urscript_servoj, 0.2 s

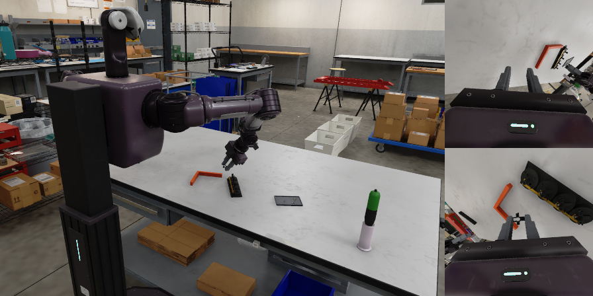R joints 95 42 -123 87 -33 26 -16, 540 -122 103, 3 56 -83, -35 -78 -53, 24. L joints 94 67 -117 89 -50 38 -36, 482 287 126, 1 -63 -78, 45 -69 56, 32. Torso joints 731. Base. Camera -655 -864 719, 79 51 -35, 55 -84 2
servoj([1.6655, 0.7319, -2.1534, 1.5240, -0.5710, 0.4602, -0.2774]) # right
rq_move(199) # right
servoj([1.6483, 1.1774, -2.0440, 1.5497, -0.8642, 0.6561, -0.6224]) # left
rq_move(181) # left
set_torso([0.731])
set_base([0.000, 0.000, 0.0000])

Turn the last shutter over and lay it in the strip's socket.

servoj([1.6760, 0.6150, -2.1918, 1.4231, -0.6407, 0.4166, -0.4316]) # right
rq_move(227) # right
servoj([1.7059, 1.0933, -2.1202, 1.4130, -0.9552, 0.5923, -0.6241]) # left
set_torso([0.734])
set_base([0.000, 0.000, 0.0005])
